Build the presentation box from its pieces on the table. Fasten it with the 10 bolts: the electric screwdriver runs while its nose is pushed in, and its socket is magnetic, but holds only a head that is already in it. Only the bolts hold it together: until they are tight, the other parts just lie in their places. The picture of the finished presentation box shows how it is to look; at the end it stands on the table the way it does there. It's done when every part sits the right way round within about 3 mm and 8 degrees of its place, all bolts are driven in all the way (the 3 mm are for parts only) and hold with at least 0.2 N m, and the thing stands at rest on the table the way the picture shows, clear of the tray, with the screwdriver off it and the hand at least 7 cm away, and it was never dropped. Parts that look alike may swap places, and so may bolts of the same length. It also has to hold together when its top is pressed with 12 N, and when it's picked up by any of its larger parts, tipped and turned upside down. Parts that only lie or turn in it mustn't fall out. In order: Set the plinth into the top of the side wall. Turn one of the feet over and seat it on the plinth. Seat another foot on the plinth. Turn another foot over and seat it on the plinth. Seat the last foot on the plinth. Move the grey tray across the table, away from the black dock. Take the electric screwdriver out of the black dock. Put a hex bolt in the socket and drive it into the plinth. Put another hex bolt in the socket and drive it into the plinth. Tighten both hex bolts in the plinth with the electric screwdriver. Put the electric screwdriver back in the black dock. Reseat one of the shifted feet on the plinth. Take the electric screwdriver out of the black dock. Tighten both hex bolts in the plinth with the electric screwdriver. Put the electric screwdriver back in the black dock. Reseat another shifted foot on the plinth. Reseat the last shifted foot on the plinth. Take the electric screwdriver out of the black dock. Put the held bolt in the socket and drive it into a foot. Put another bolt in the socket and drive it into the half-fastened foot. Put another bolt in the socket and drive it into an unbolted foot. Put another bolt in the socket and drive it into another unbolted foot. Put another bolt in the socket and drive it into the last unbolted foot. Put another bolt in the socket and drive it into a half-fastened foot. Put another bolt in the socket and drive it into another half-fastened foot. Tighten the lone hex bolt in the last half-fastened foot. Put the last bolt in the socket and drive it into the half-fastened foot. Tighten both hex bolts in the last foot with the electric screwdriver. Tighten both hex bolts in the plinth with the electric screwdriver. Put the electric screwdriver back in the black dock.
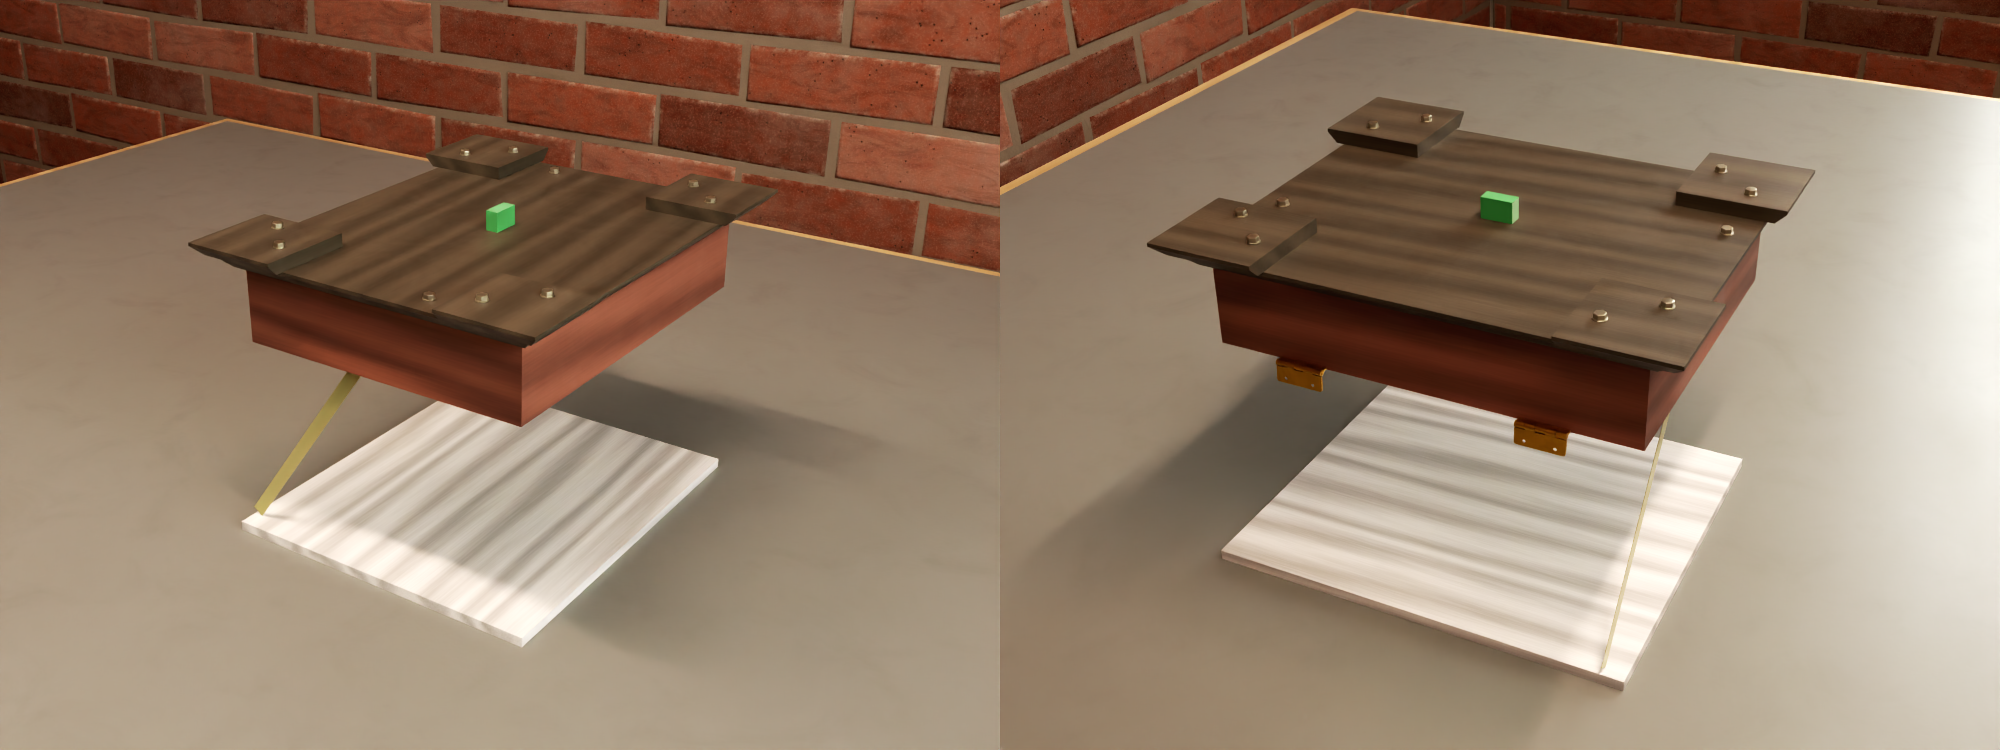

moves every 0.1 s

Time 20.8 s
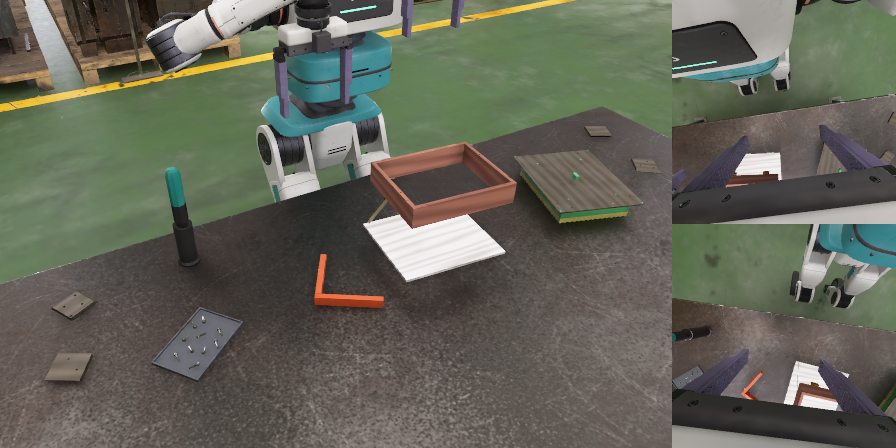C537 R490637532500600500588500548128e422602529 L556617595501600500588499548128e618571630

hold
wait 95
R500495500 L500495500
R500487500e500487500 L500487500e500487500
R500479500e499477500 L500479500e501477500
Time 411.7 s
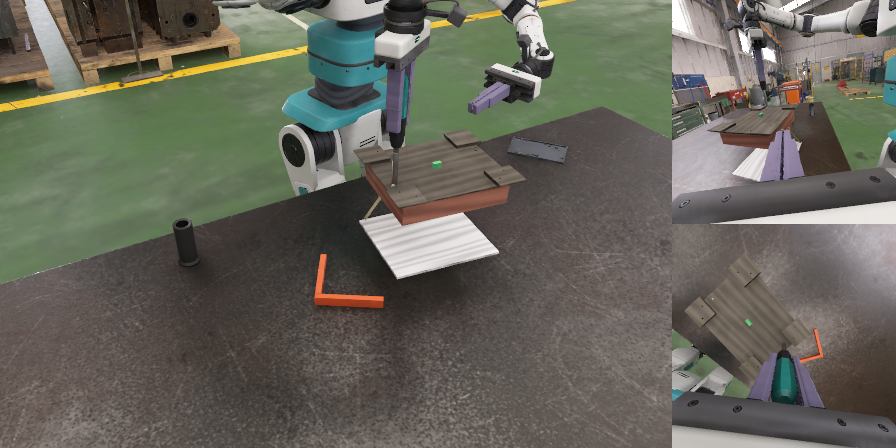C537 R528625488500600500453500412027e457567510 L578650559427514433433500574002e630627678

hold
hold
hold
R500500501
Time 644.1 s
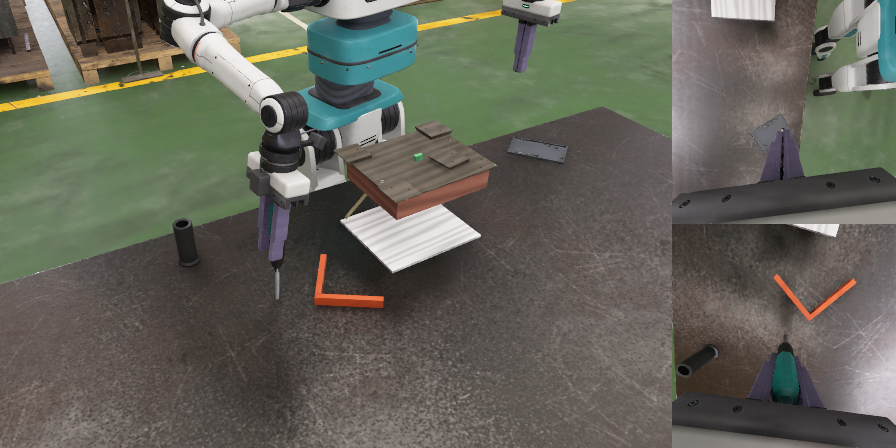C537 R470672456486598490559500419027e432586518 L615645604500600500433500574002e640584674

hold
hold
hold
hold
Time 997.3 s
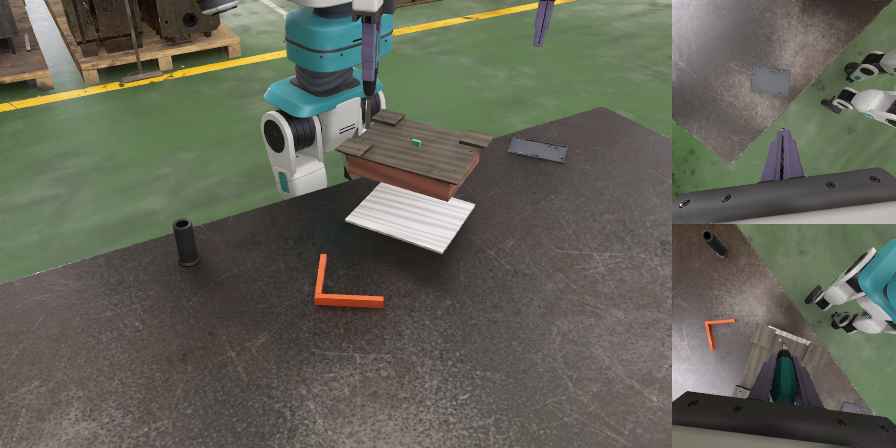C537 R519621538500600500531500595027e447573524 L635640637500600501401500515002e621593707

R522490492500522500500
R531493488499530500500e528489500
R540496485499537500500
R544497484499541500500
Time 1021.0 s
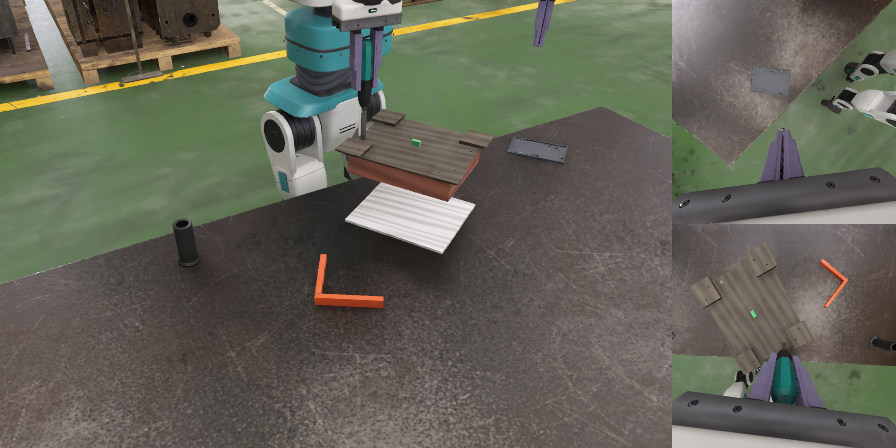C537 R514627536500600500409500460027e440561529 L635640637500600501401500515002e621593707

hold
hold
hold
hold
R501500500
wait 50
R500500500500487499500
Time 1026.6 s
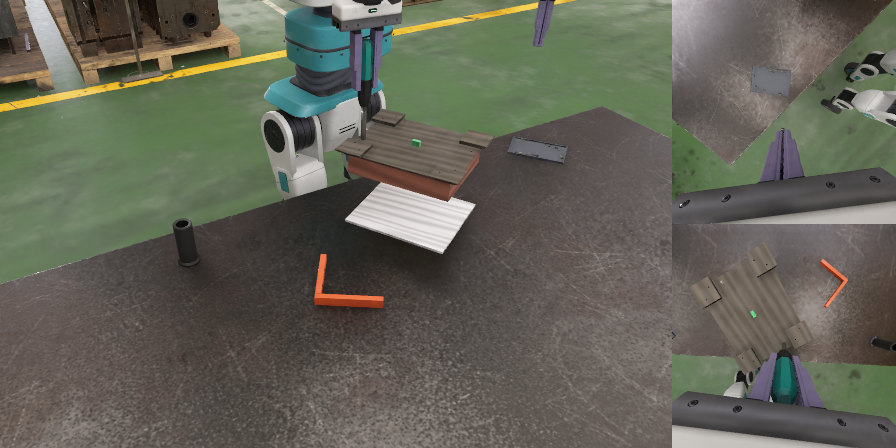C537 R514627536500600500410500457027e440561529 L635640637500600501401500515002e621593707

R500499500500466499500
R500499500500454499500
R500499499500451499500e499504499
R500499499500451499500
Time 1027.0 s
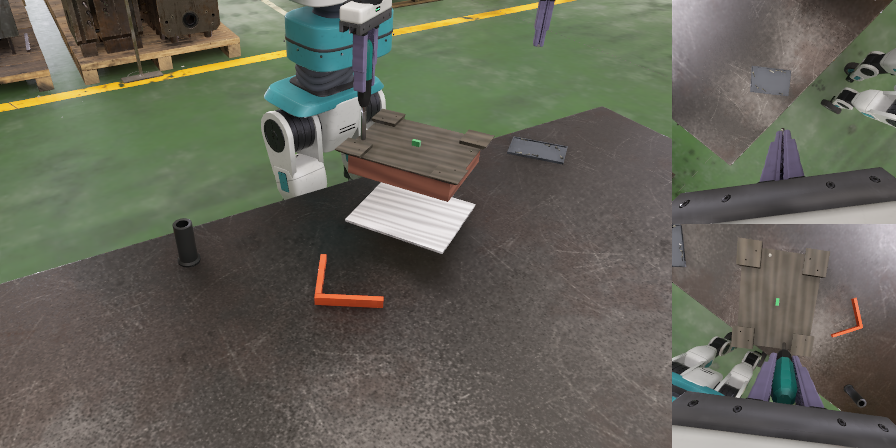C537 R514627535500600500458500409027e440563528 L635640637500600501401500515002e621593707

R500499500500451499500
R501499500500450499500
R501499500500450500500e501503500
R501499500500451500500
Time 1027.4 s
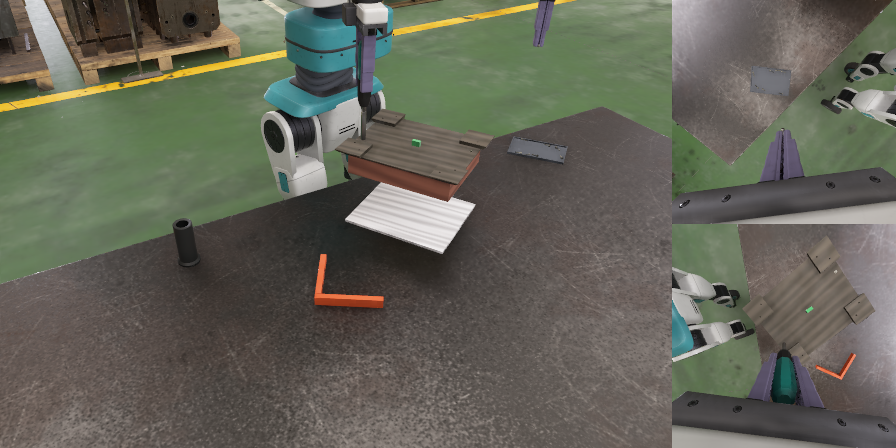C537 R515627535499600499532500405027e441565527 L634640637500600501401500515002e621593707

R501499500501451499500
R501499500501450499500e500503499
R501499501501450499500
R501499501500451500500
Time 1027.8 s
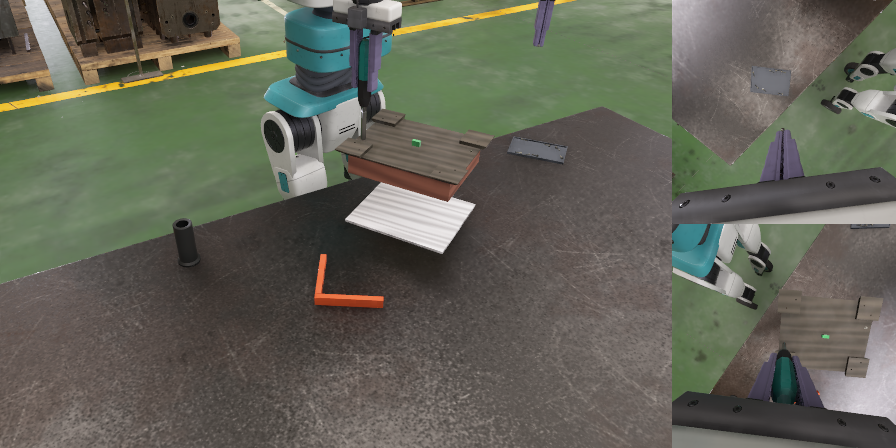C537 R515627535499600499588500453027e441567527 L635640637500600501401500515002e621593707

R501499501501451500500
R501499501501450500500e500503499
R501499501501450500500
R500500501501451500500
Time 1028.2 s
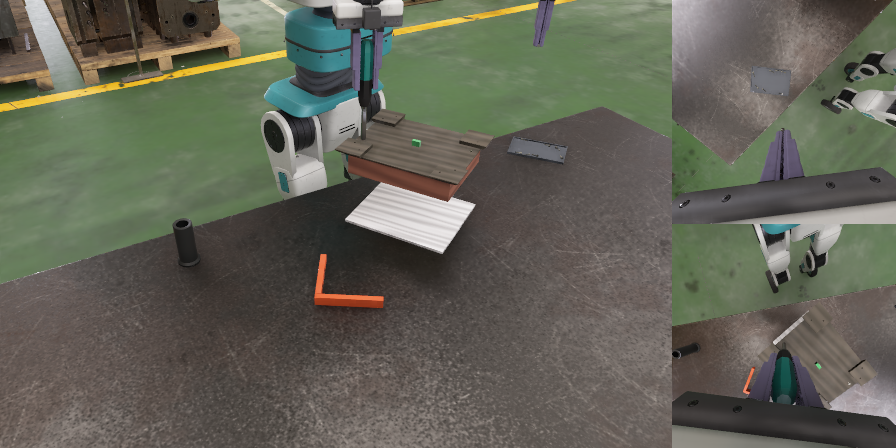C537 R515627535499600499596501527027e442569526 L635640637500600501401500515002e621593707

R500500501501451500500
R500500502501451500500e500502500
R501500502501450500500
R501500502501450500500
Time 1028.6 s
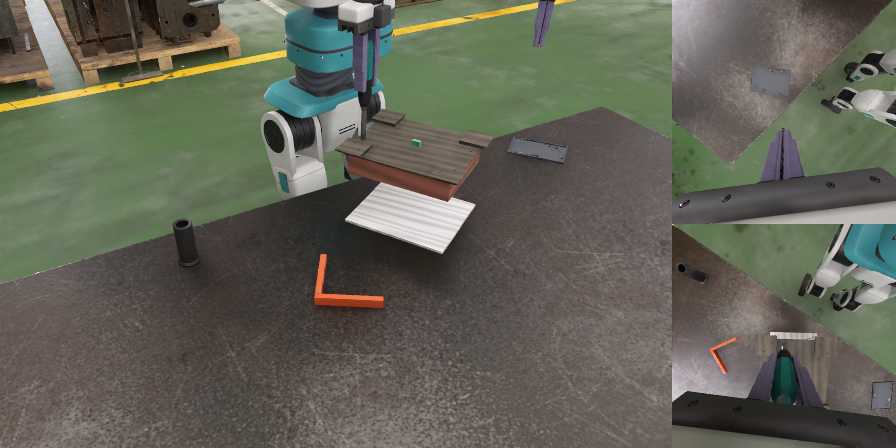C537 R516627536500600499551501586027e442571526 L635640637500600501401500515002e621593707

R500500501501451500500
R500499501501464500500e500501500
R500499501501484500500
hold
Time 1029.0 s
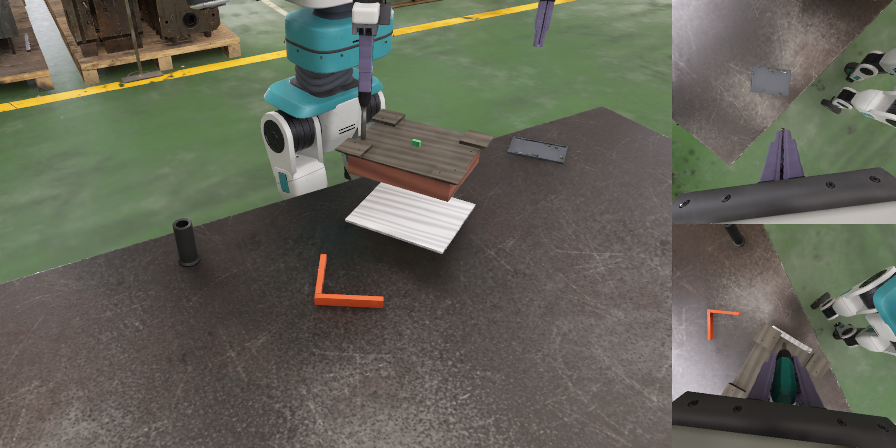C537 R515627536500600499512501599027e442572526 L635640637500600501401500515002e621593707

hold
hold
hold
hold
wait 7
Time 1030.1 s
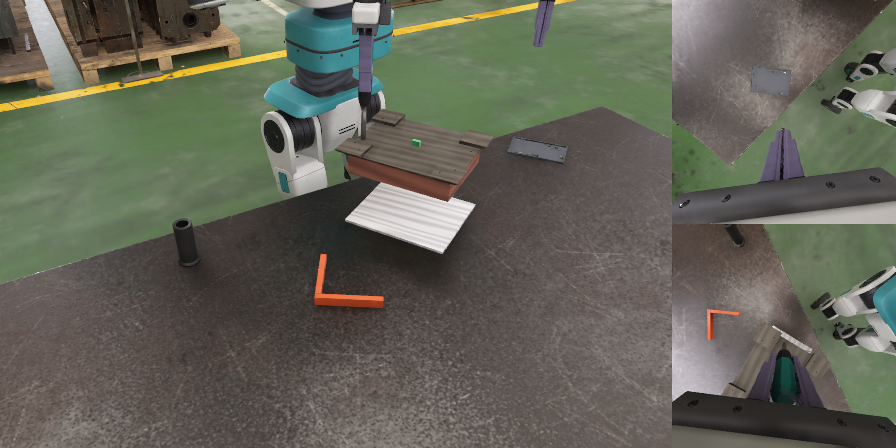C537 R515627536500600499512501599027e442572526 L635640637500600501401500515002e621593707

hold
hold
hold
hold
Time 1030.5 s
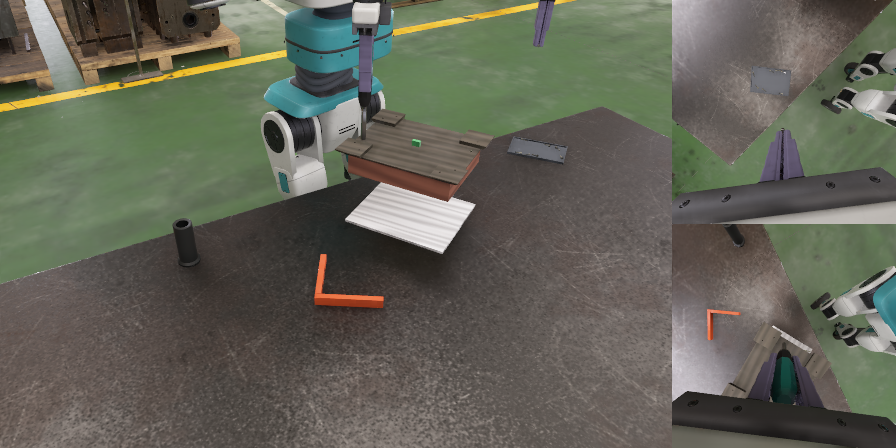C537 R515627536500600499512501599027e442572526 L635640637500600501401500515002e621593707

R500500500
hold
R500500500500500500500
hold
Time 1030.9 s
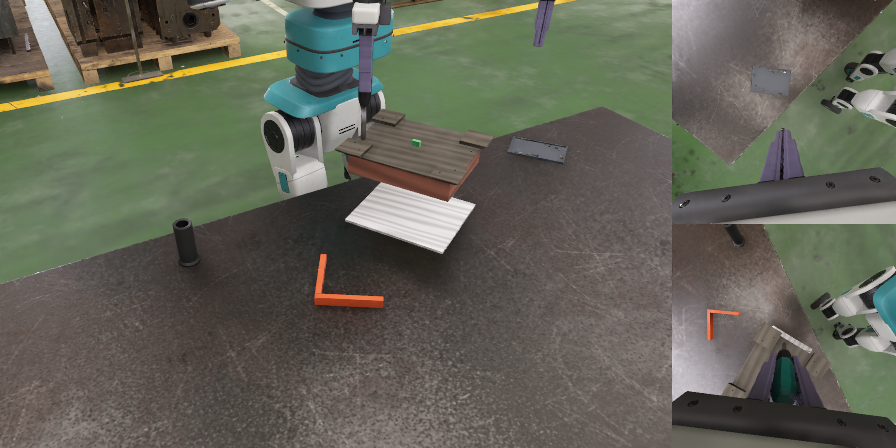C537 R515627536500600499512501599027e442572526 L635640637500600501401500515002e621593707

hold
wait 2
R500500501
R500499501
R500497501
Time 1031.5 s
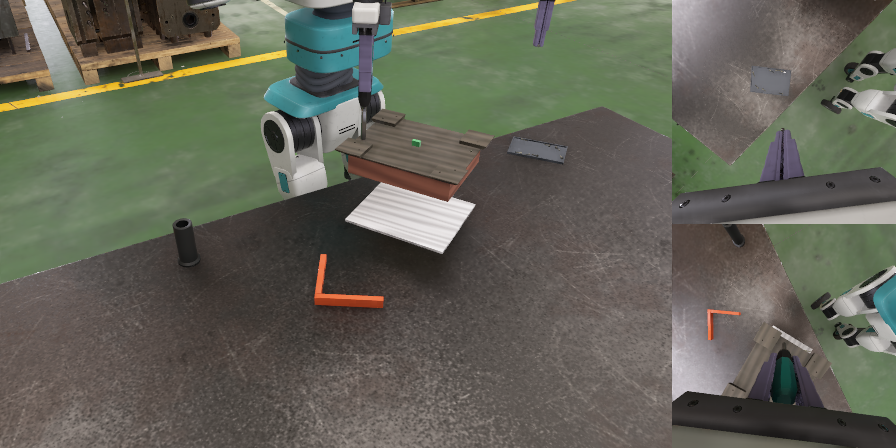C537 R515627536500600499512501599027e442572526 L635640637500600501401500515002e621593707

R500495501
R500491501
R500488501
R500487500500501500500
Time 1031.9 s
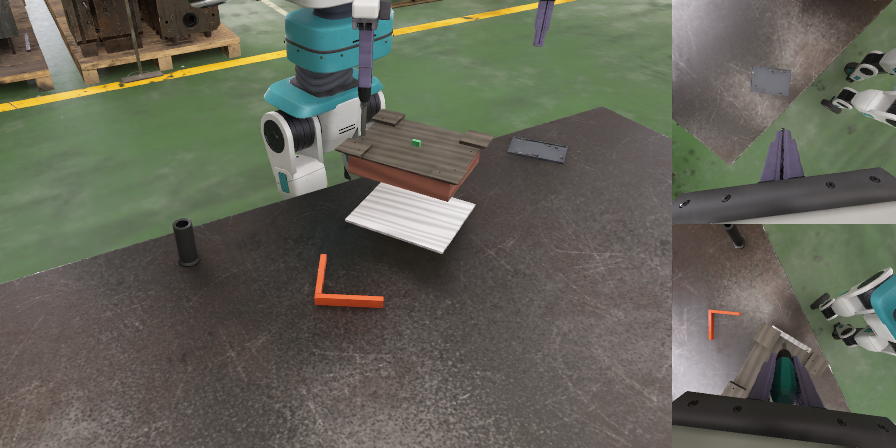C537 R515624536500600499512501599027e442571526 L635640637500600501401500515002e621593707

R500486499500506500500
R500487499500514500500
R500491498500524500500
R499495497500534500500
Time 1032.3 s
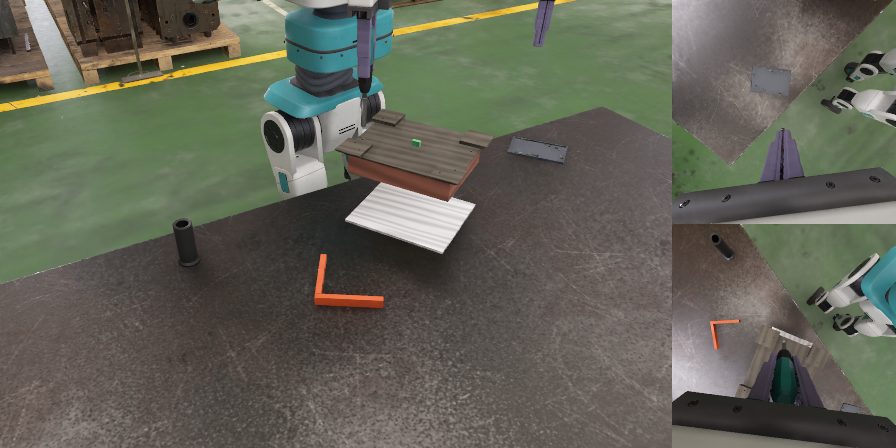C537 R515619536500600499533501594027e443569526 L635640637500600501401500515002e621593707

R499498496501542500500e498494502
R500500496501546500500
R500499496500548500500
R500499496500547500500
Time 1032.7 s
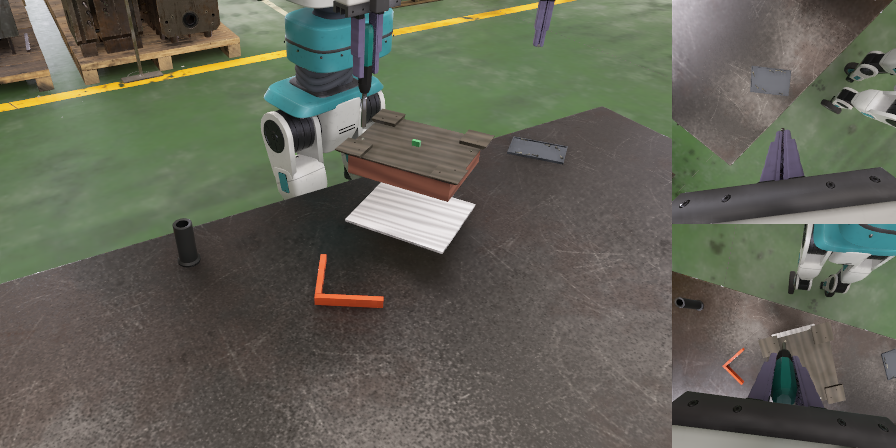C537 R515618534500600500585500552027e442567527 L635640637500600501401500515002e621593707

R500502497500544500500e498495501
R500506498500539500500
R500510499500528500500
R499512499500518500500
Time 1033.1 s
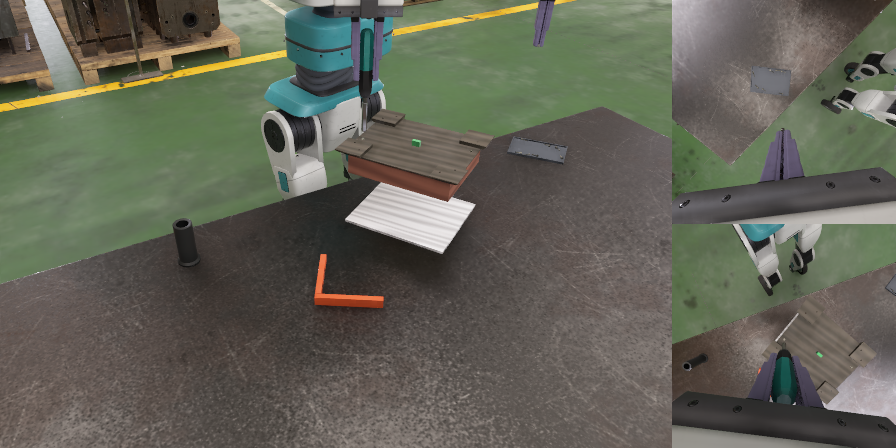C537 R515621532500600500600500498027e441566527 L635640637500600501401500515002e621593707

R499510499500509500500
R500507501
R500503501
hold
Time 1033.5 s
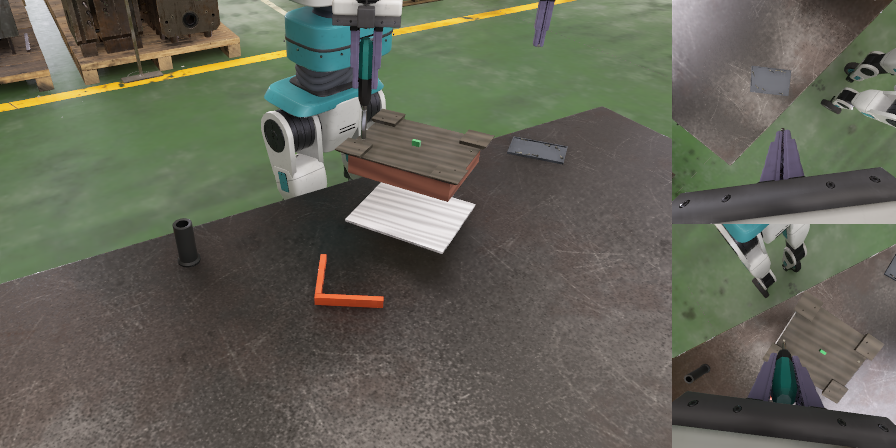C537 R515625532500600500599500490027e441568526 L635640637500600501401500515002e621593707

hold
R500499500
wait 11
R500500500
hold
R500501500
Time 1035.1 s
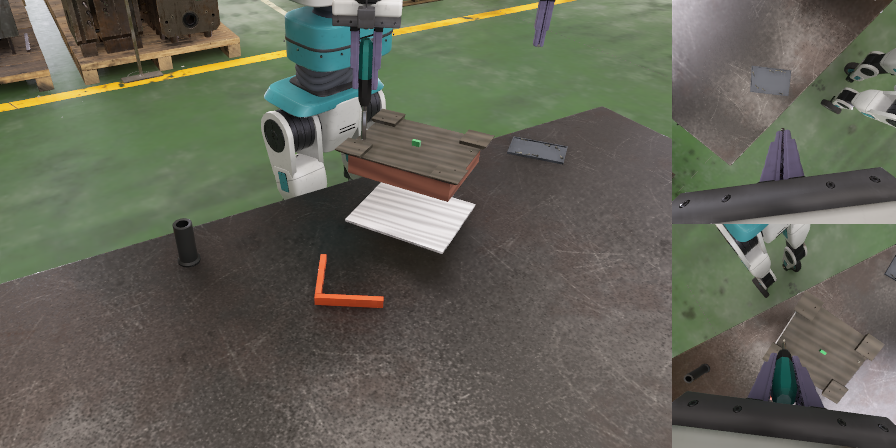C537 R515625532500600500600500490027e441568526 L635640637500600501401500515002e621593707

R500502501
R500502500
hold
R501500500
